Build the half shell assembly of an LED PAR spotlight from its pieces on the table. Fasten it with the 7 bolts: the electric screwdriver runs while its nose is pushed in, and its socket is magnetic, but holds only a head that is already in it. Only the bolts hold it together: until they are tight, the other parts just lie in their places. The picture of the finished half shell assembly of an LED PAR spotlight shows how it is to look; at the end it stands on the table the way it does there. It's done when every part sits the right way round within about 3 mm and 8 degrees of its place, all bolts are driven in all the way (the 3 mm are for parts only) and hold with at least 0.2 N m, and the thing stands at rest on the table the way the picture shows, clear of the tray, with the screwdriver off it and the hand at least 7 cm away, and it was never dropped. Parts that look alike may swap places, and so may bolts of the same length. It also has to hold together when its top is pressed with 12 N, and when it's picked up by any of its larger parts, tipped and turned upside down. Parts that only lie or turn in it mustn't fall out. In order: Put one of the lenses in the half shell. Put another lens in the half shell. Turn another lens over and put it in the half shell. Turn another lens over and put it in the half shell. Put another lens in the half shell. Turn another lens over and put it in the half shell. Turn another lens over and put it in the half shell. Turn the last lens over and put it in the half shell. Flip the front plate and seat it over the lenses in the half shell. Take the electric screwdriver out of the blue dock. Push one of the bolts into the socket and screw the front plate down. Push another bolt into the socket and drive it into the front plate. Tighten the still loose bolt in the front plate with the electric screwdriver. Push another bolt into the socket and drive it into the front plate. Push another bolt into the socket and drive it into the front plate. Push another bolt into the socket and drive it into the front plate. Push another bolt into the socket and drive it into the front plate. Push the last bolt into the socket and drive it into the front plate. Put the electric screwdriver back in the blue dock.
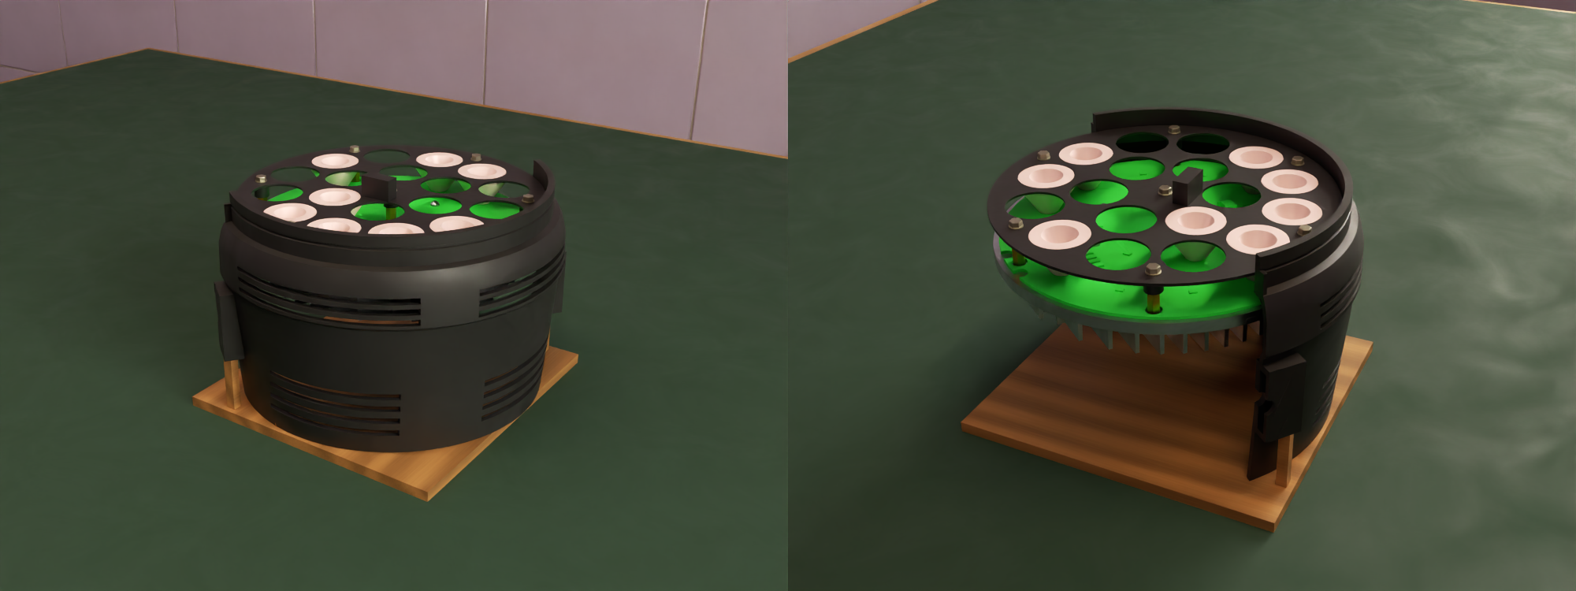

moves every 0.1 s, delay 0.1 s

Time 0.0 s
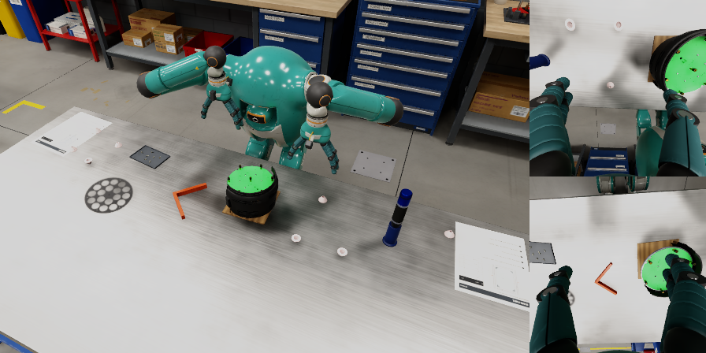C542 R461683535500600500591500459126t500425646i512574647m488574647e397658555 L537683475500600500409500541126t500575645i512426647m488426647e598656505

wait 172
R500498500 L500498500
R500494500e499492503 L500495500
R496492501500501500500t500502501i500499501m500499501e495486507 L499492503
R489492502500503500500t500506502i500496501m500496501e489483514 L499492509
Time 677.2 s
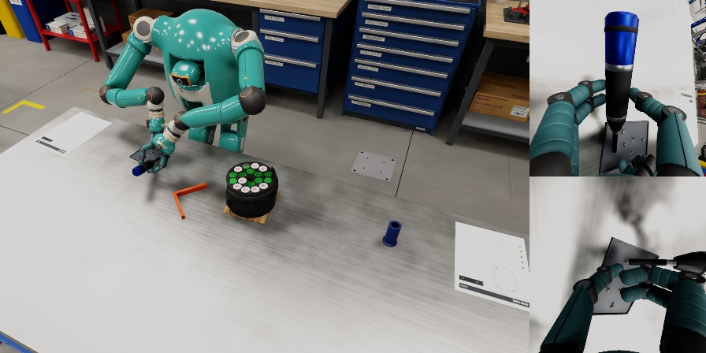C542 R388740566497595468491467406000t500500645i512511608m488511609e327705622 L385728526435570472425445536028t500523645i512477646m488478646e487654523

R498495512 L497493495498491483500
R499497508 L496493494498490480500e455471503
R500499504500500500500 L496493495498490479500
L496493494497489479500
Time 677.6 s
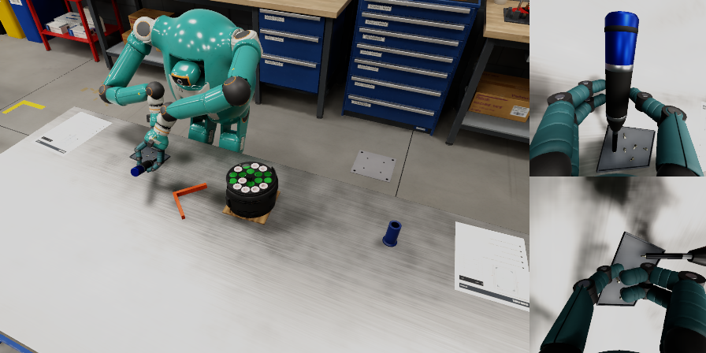C542 R387738570497595467491467406000t500500645i512511608m488511609e326705624 L384726523458583463410467527028t500523645i512478646m488477646e470643524

L497495495497489479500
L497494496498490482500
L498495497499493486500
L499497498499496491500
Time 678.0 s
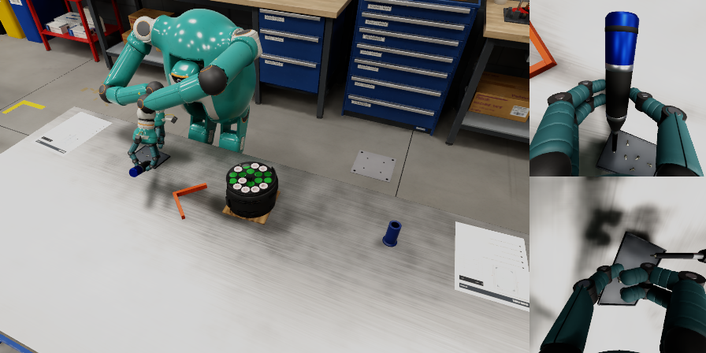C542 R387738570497595467491467406000t500500645i512511608m488511609e327705624 L383725521489590457401495513028t500523645i512478646m488478646e453639529

hold
hold
R500500500
hold
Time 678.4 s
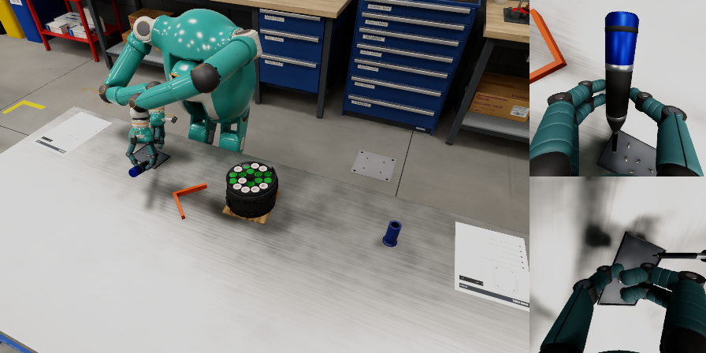C542 R387738570497594467491467406000t500500645i512511608m488511609e327705624 L383724521495590456401500511028t500523645i512478646m488478646e451639529

hold
hold
hold
hold
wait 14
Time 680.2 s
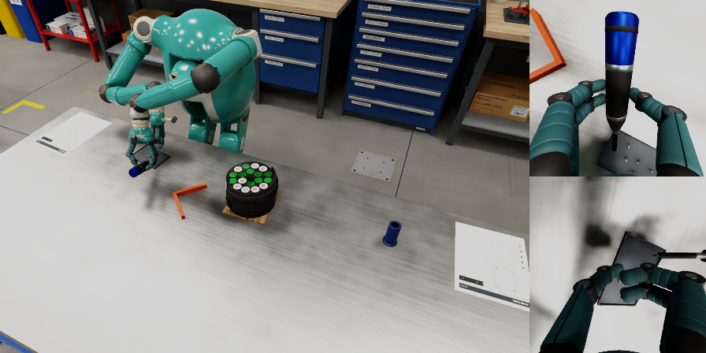C542 R387738570497595467491467406000t500500645i512511608m488511609e326705624 L383724521495590456401500511028t500523645i512478646m488478646e452639529

hold
hold
hold
hold
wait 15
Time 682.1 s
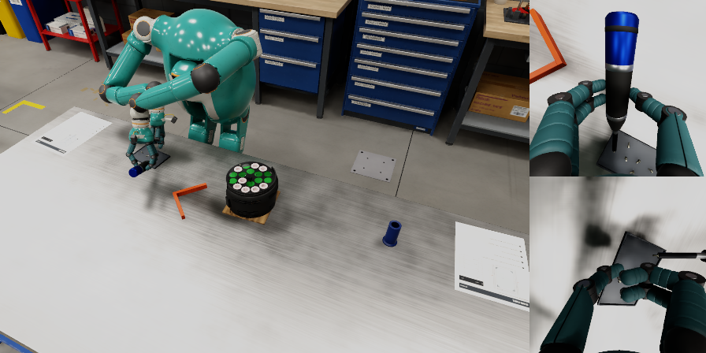C542 R387738570497595467491467406000t500500645i512511608m488511609e326705624 L383724521495590456401500511028t500523645i512478646m488478646e452639529

hold
hold
hold
hold
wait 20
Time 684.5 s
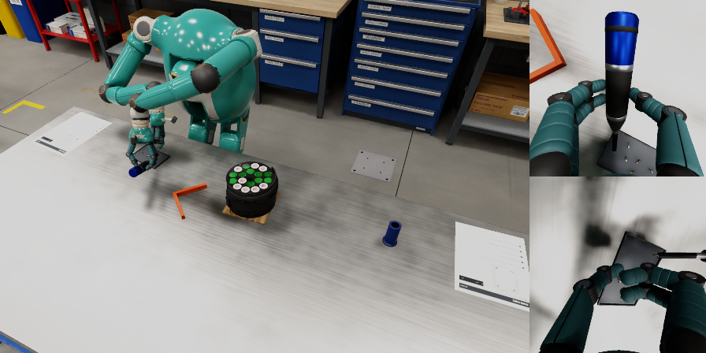C542 R387738570497595467491467406000t500500645i512511608m488511609e326705624 L383724521495590456401500511028t500523645i512478646m488478646e452639529

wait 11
L500498501
L501496501501500500500
L503496504503500499500
L507499509507500499500
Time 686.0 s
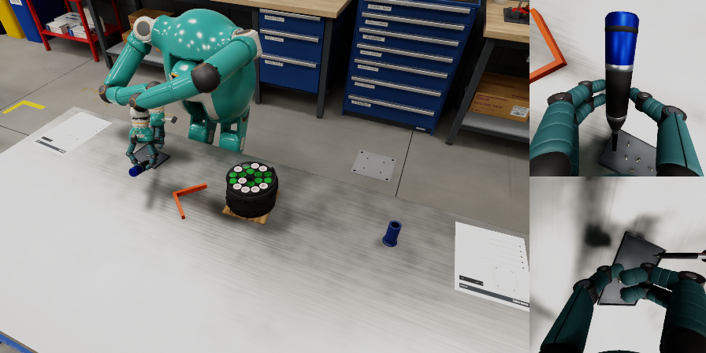C542 R387738570497595467491467406000t500500645i512511608m488511609e326705624 L384724521495590457401500511028t500523645i512478646m488478646e452639529

L513506515512500498500
L520513518516500498500e518506493
L525517520519500498500
L528519519520500498500
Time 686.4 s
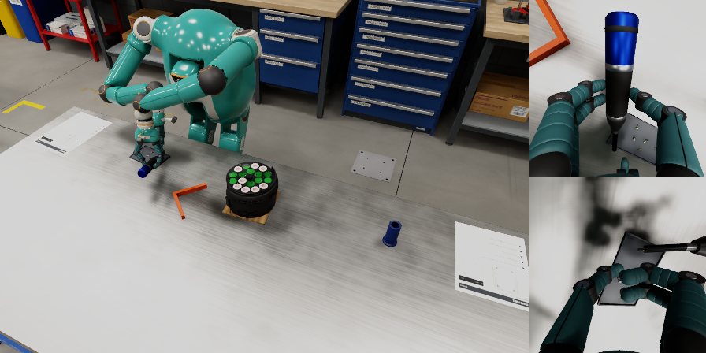C542 R387738570497594467491467406000t500500645i512511608m488511609e326705624 L392729529498598479401500511028t500523645i512478646m488478646e460642526

L527519515518500498500
L522517510513500498500
L514514506509500499500
L507512503
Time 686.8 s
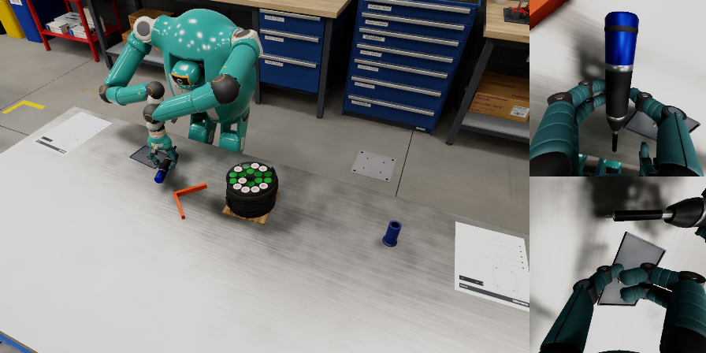C542 R387738570497595467491467406000t500500645i512511608m488511609e326705624 L401737535500600499401500511028t500523645i512478646m488478646e468648524

L502509501
L500505500
L500502500
hold
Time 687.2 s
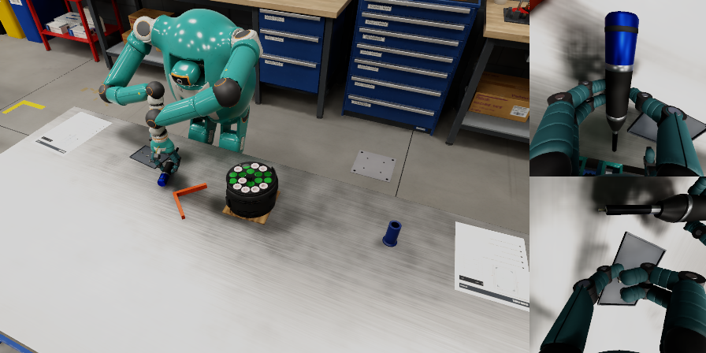C542 R387738570497595467491467406000t500500645i512511608m488511609e326705624 L402740535500600500401500511028t500523645i512478646m488478646e469650524

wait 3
L500499500
hold
hold
L500500501
L500501501
L500502500
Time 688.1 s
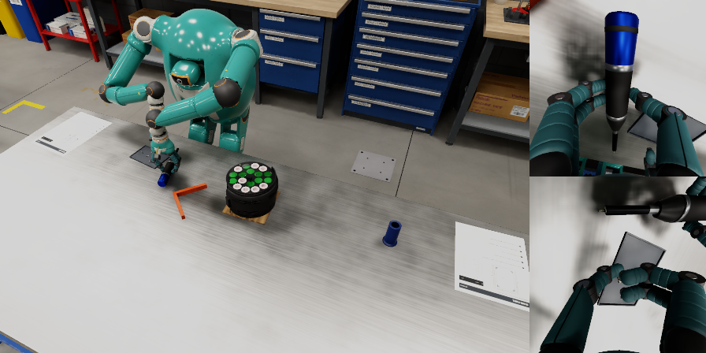C542 R387738570497595467491467406000t500500645i512511608m488511609e326705624 L402741535500600500401500511028t500523645i512478646m488478646e469650524

hold
L500501500
L500501500
L500501500
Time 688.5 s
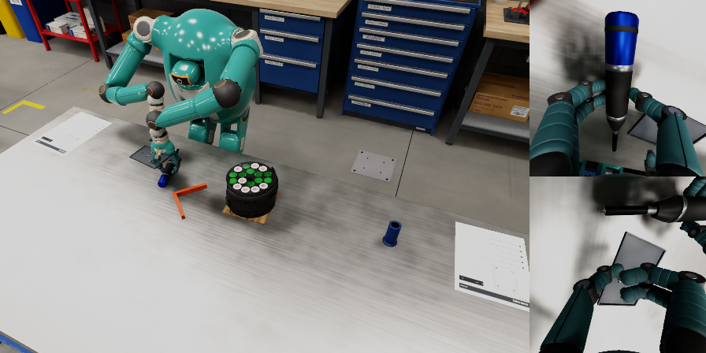C542 R387738570497594467491467406000t500500645i512511608m488511609e326705624 L402742535500600500401500511028t500523645i512478646m488478646e468651524

L500499500
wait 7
L500500500t500481493i500514495m500514495
Lt500493498i500505499m500505499
Lt500501500i500499500m500499500
Lt500502500i500498500m500498500
Lt500503500i500497500m500497500
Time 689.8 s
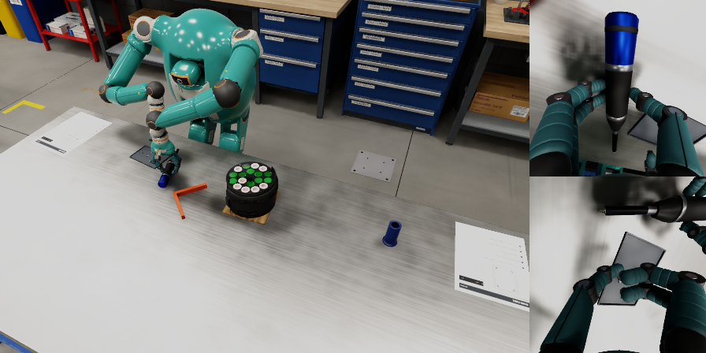C542 R387738570497594467491467406000t500500645i512511608m488511609e326705624 L402742535500600500401500511033t500525646i512475646m488475646e468651524

Lt500504500i500496500m500496500
Lt500505500i500496500
Lt500503500i500498500
hold
hold
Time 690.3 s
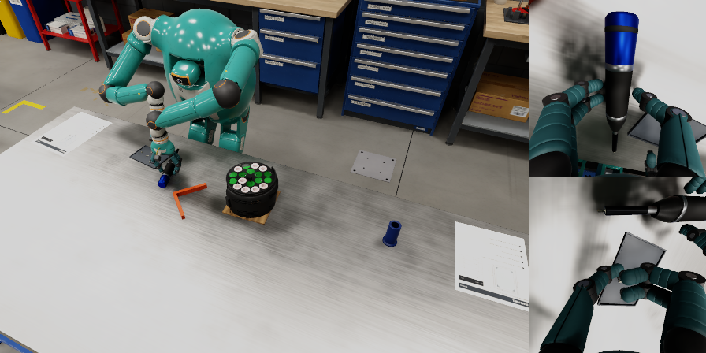C542 R387738570497594467491467406000t500500645i512511608m488511609e326705624 L402742535500600500401500511041t500530646i512472646m488472646e468651524

hold
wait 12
L501501500
hold
hold
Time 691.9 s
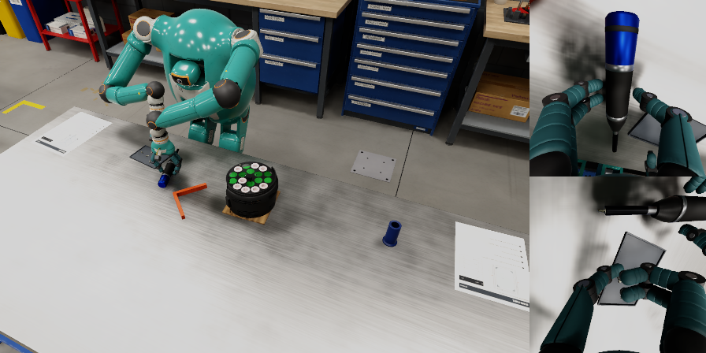C542 R387738570497595467491467406000t500500645i512511608m488511609e326705624 L402742535500600500401500511041t500530646i512472646m488472646e469651524

hold
hold
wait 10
L500501501
L499501501499500501500
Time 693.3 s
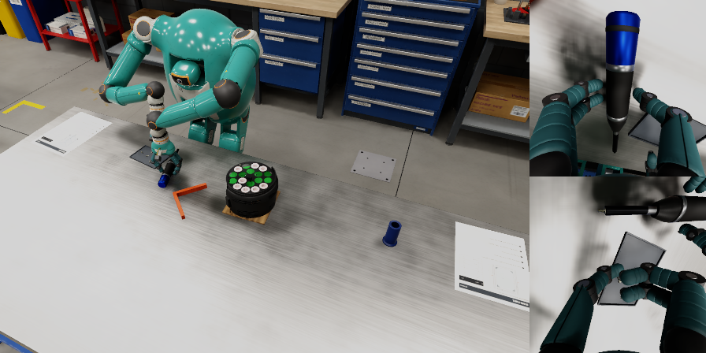C542 R387738570497594467491467406000t500500645i512511608m488511609e326705624 L402742535500600500401500511041t500530646i512472646m488472646e469651524

hold
hold
hold
hold
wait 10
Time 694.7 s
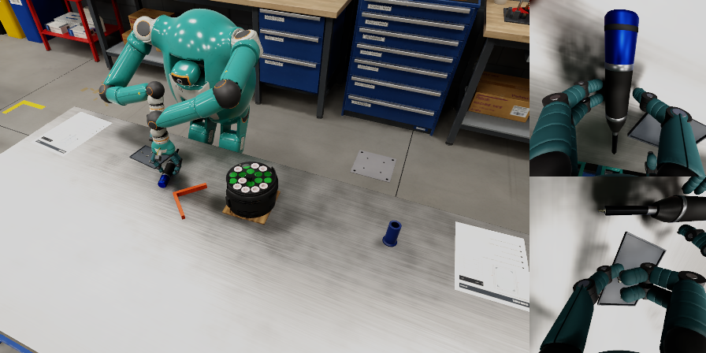C542 R387738570497594467491467406000t500500645i512511608m488511609e326705624 L402742535499600499401499511041t500530646i512472646m488472646e469651524

Lt500494499i500504500m500505500
hold
Lt500495500i500504500
Lt500496500i500504500m500505500
Lt500501500i500504500m500499500
Lt500496499i500502500m500503499
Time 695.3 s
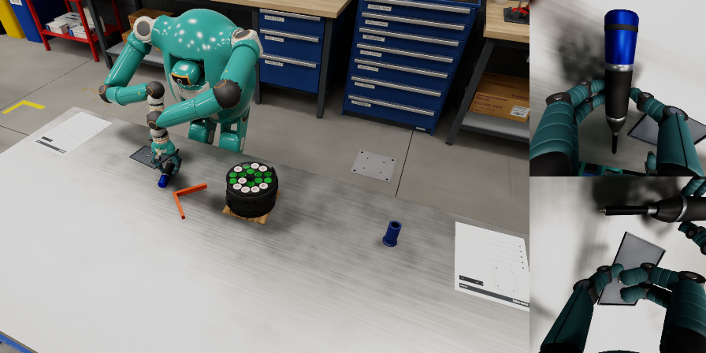C542 R387738570497594467491467406000t500500645i512511608m488511609e326705624 L402742535499600499401499511032t500525645i512476647m488476647e469651524

Lt500486495i500509497m500511497
Lt500476490i500516494m500518494
Lt500475489i500519493m500519493
Lt500476490m500520493
hold
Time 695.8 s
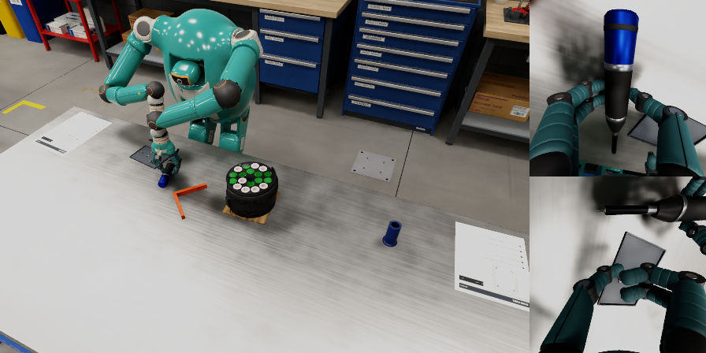C542 R387738570497594467491467406000t500500645i512511608m488511609e326705624 L402742535499600499401499511028t500522644i512477646m488477646e469651524

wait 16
Li500519493
hold
hold
Lt500477491
hold
hold
hold
hold
hold
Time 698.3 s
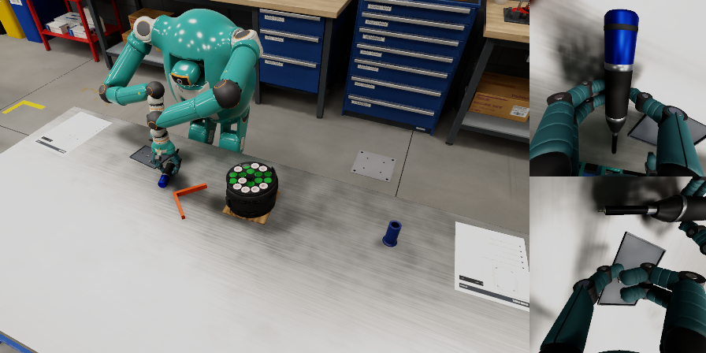C542 R387738570497594467491467406000t500500645i512511608m488511609e326705624 L402742535499600499401499511028t500522645i512477646m488477646e469651524

hold
hold
hold
hold
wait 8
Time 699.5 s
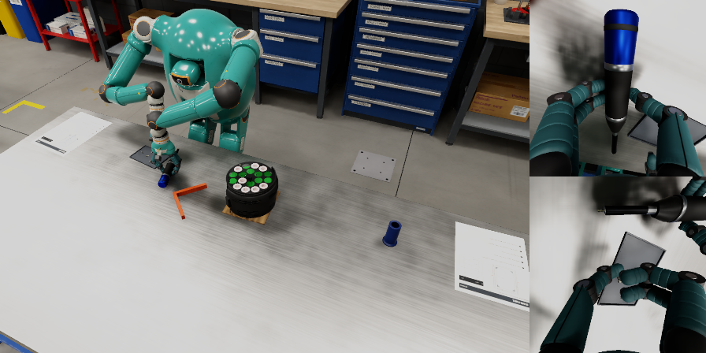C542 R387738570497594467491467406000t500500645i512511608m488511609e326705624 L402742535499600499401499511028t500522645i512477646m488477646e469651524

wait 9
L500498500
L500494500
L501487499
L503475498498501502500
L505464497497503504500
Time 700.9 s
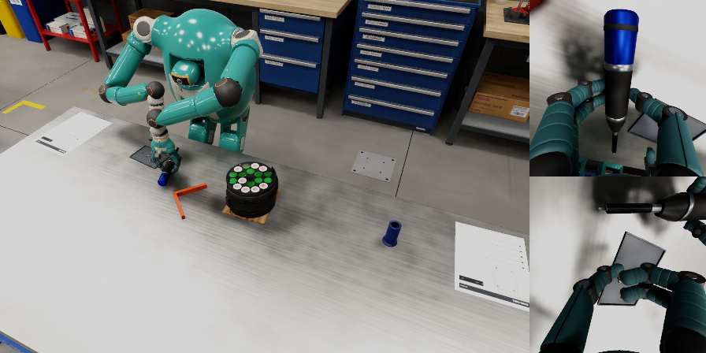C542 R387738570497595467491467406000t500500645i512511608m488511609e326705624 L402737535498600498401499511028t500523645i512477646m488477646e471648524

L509455495494505507500
L514451494492507510500
L517448492491508512500
L518446491490509512500e547467506
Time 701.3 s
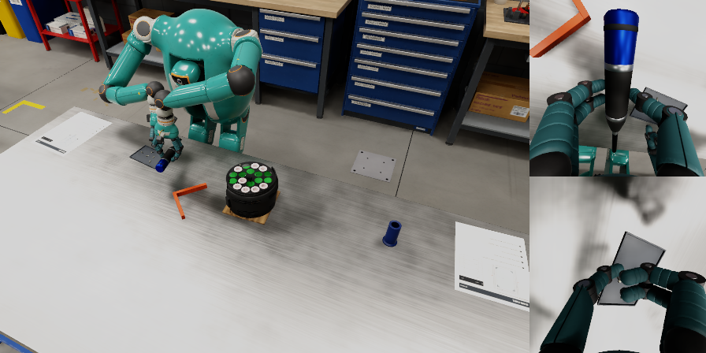C542 R387738570497594467491467406000t500500645i512511608m488511609e326705624 L407717532484598488403487522028t500522645i512477646m488477646e486635523

L518445492488509512500
L517445492488508512500
L518446492488508511500
L519447491487508511500e549478522
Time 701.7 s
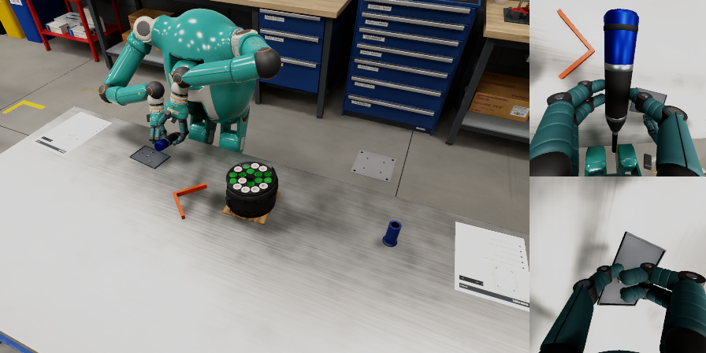C542 R387738570497595467491467406000t500500645i512511608m488511609e326705624 L415693528465590474410476537028t500522645i512477646m488477646e507623529

L521450490487508511500
L524457487486507511500
L531468482486507511500
L539481478486507510500
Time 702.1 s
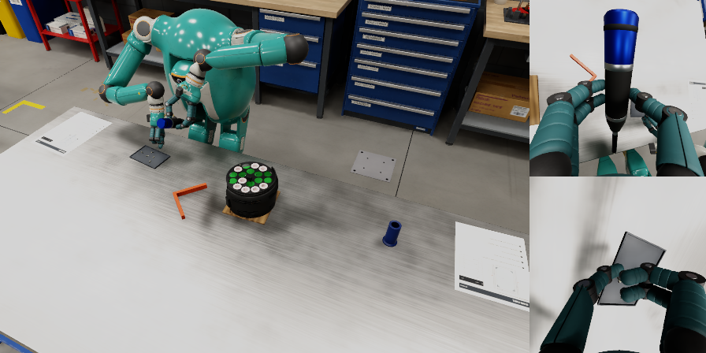C542 R387738570497594467491467406000t500500645i512511608m488511609e326705624 L425675522447576461420471552028t500522645i512477646m488477646e530619543

L545491474485506510500
L549498472485506510500
L551500472485506509500
L550501472484505509500
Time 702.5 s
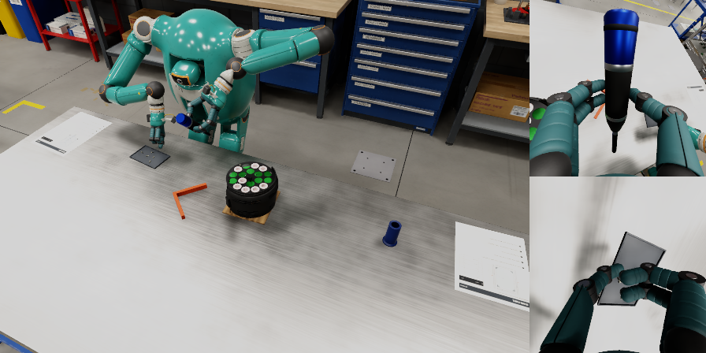C542 R387738570497594467491467406000t500500645i512511608m488511609e326705624 L445672510434558452429474566028t500522645i512477646m488477646e551621566

L546501474485504509500
L545501475486504509500
L546500473485503509500
L549500472483503509500
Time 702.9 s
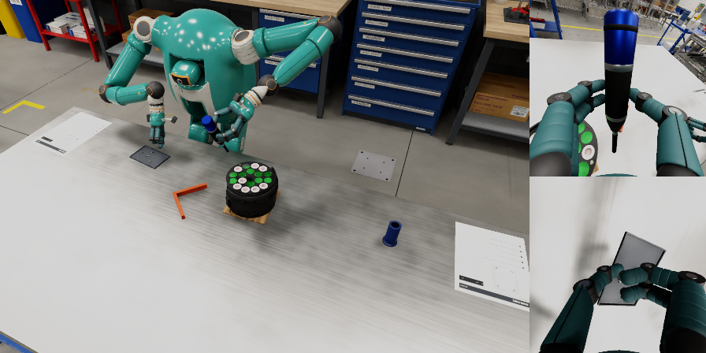C542 R387738570497594467491467406000t500500645i512511608m488511609e326705624 L463673500426540446436480574028t500522645i512477646m488477646e555619578

L550500471483503509500
L551502471483502509500
L547503473484501508500
L543503475485501508500
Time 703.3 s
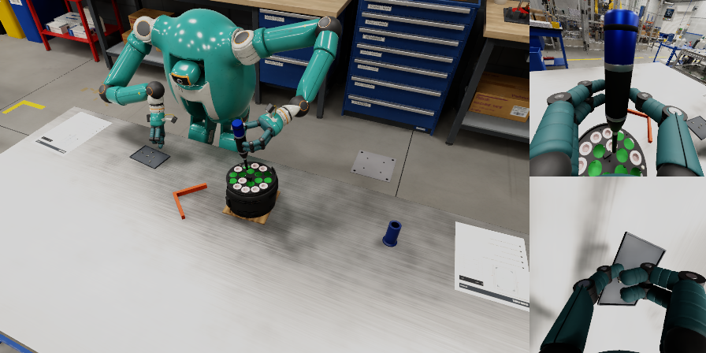C542 R387738570497595467491467406000t500500645i512511608m488511609e326705624 L487674486420513442441493580028t500522645i512477646m488477646e555620576

L532505481488501506500
L521508488492500504500
L510508494496499503500
L503506498i500519493
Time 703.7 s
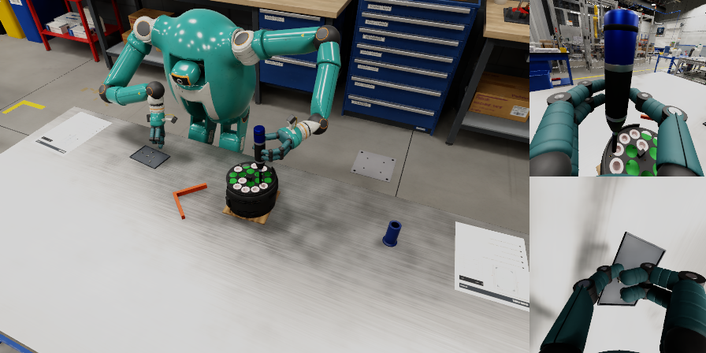C542 R387738570497595467491467406000t500500645i512511608m488511609e326705624 L498677481419500442442500581028t500522645i512477646m488477646e553625568

L500503500
L500501500500500500500
hold
hold
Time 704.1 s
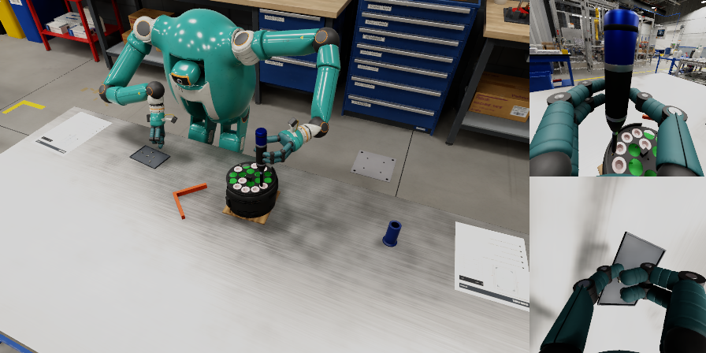C542 R387738570497595467491467406000t500500645i512511608m488511609e326705624 L498678480419500441441500581028t500522645i512477646m488477646e553625567

hold
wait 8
Lm500520493
L500502500
L500505499
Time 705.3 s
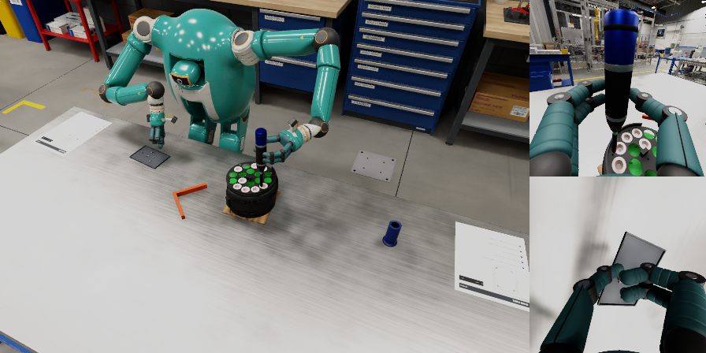C542 R387738570497594467491467406000t500500645i512511608m488511609e326705624 L498678480419500441441500581028t500522645i512477646m488477646e553625567

L500505499
L500502499
hold
hold
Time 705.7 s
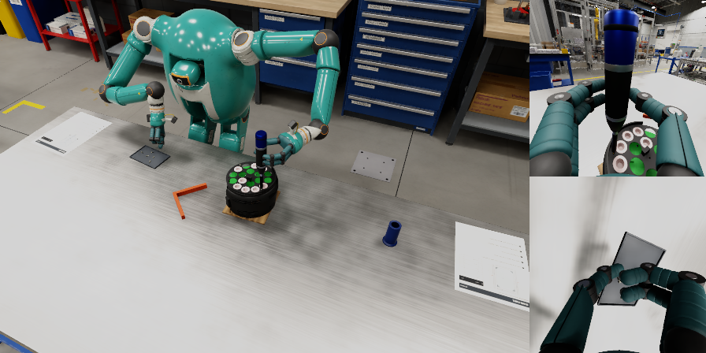C542 R387738570497595467491467406000t500500645i512511608m488511609e326705624 L498680480419500441441500581028t500522645i512477646m488477646e552626566

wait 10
L500500501
L500501501
L500501500
L500501500
L500501500
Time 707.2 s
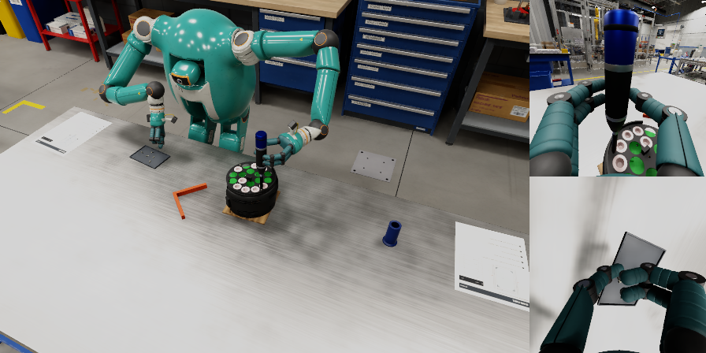C542 R387738570497595467491467406000t500500645i512511608m488511609e326705624 L498680480419500441441500581028t500522645i512477646m488477646e552626566

L500502500
L500499500
hold
hold
